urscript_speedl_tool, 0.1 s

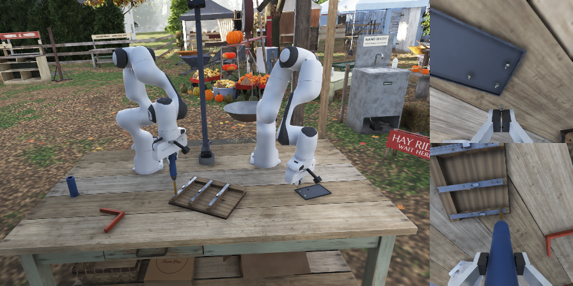R -231 569 1216, 0 100 0, -57 0 -82, 32. L 372 738 1245, -9 99 12, -76 1 -65, 2. Camera 798, -2 38 93, 100 5 0

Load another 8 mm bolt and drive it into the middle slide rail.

speedl(in_tool([0.000, -0.005, 0.005, 0.00, 0.00, 0.00]), a=5) # right
rq_move(255) # right
speedl(in_tool([-0.040, 0.090, -0.035, 0.09, -0.49, -1.10]), a=5) # left
rq_move(254) # left
